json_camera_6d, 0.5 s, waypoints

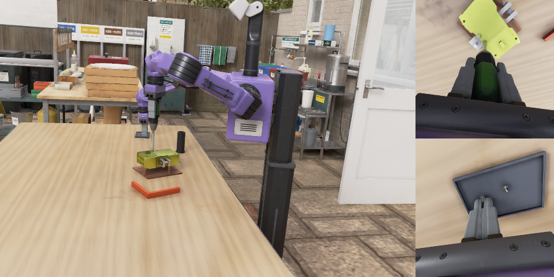R -346 -24 2137, -3 97 25, -1 -25 97, 2. L -218 -99 1587, -8 96 25, -32 21 -92, 32. Base. Camera 1320, 7 -96 -25
{"right": {"position": [-0.346, -0.024, 2.137], "rotation": [-1.000, -0.023, -0.015, -0.009, -0.252, 0.968], "gripper": 0.002}, "left": {"position": [-0.218, -0.099, 1.587], "rotation": [0.943, 0.156, -0.293, -0.322, 0.213, -0.922], "gripper": 0.032}, "base": [0.000, 0.000, 0.000]}

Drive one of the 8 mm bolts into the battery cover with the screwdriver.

{"right": {"position": [-0.342, -0.051, 2.116], "rotation": [-0.959, -0.152, 0.240, 0.271, -0.227, 0.936], "gripper": 0.003}, "left": {"position": [-0.219, -0.094, 1.589], "rotation": [0.944, 0.151, -0.294, -0.322, 0.213, -0.922], "gripper": 0.026}, "base": [0.000, 0.000, 0.000]}
